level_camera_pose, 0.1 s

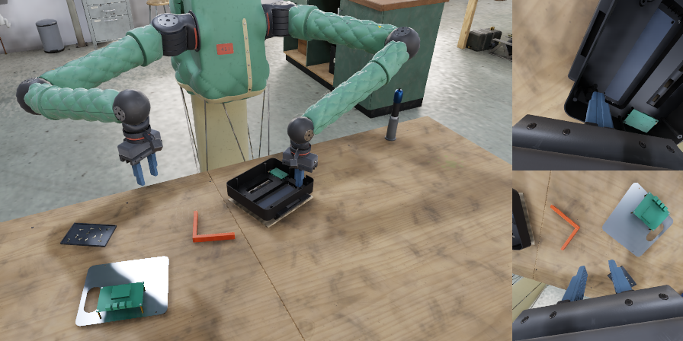R -314 641 911, 0 100 0, -52 0 -85, 40. L 129 849 1147, 0 100 -1, -85 1 53, 0. Camera 913, -1 57 82, 100 2 0
R422660478500600500448500415040 L532712537500600499415501553000

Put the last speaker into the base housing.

L534713535500600500415500553000
